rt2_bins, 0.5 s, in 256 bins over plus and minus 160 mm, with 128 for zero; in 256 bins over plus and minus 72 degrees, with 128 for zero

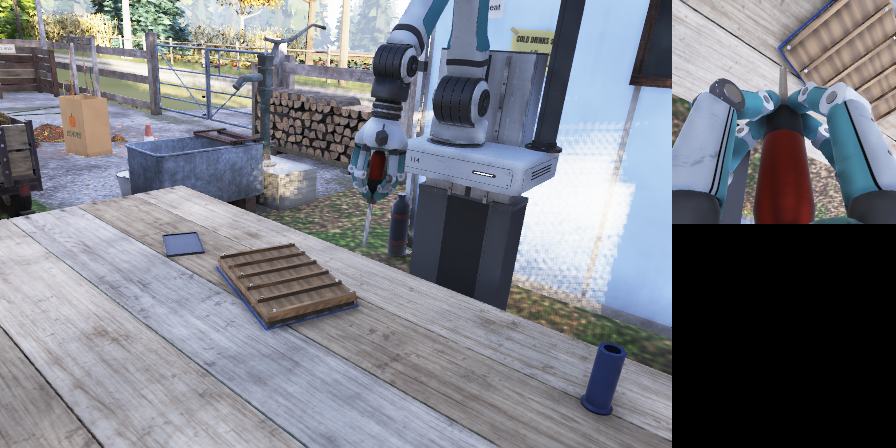R 431 11 1018, 13 -2 -99, -36 -93 -3, 19, tips 0 -19 145, 17 -5 145, 10 14 145, -10 13 145, -16 -5 145. Base. Camera 1224 552 1293, -73 -59 -34, -64 77 5

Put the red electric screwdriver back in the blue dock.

0 131 219 127 127 135 180 249 128 127 128 128 128 128 128 128 129 128 128 128 128 128 128 128 128 128
